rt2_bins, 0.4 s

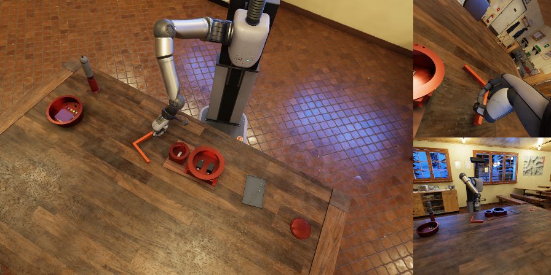R 500 -336 79, 3 -1 -100, 65 -76 2, 0, tips 14 34 90, 16 44 91, 6 37 56, -8 35 50. Base. Camera 1140 -127 1168, -52 1 -85, -14 98 10

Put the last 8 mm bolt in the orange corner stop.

0 139 102 122 127 128 183 255 128 128 128 128 128 128 128 128 128 128 128 128 128 128 128
